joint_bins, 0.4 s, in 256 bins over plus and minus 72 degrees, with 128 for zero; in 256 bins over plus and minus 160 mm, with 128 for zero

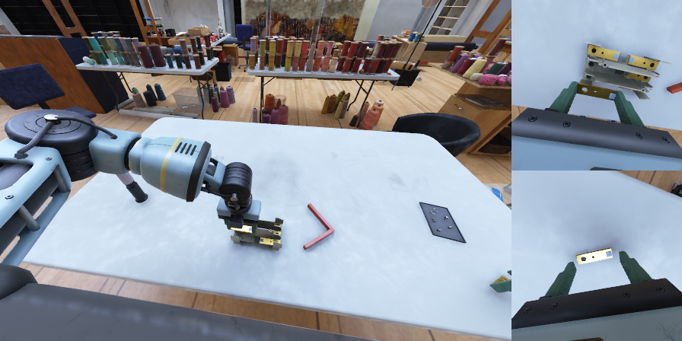R joints 101 77 -113 60 106 -59 -51, 392 -692 30, 1 1 -100, -49 87 0, 79. L joints 115 25 -113 110 -95 69 -97, 419 86 101, 0 0 -100, -3 -100 0, 67. Torso joints 444. Base. Head 7 45. Camera 174 10 599, 70 9 -70, 13 -99 0

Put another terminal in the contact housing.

126 127 128 125 130 129 126 184 128 128 128 128 128 128 128 133 128 128 128 128 128 128
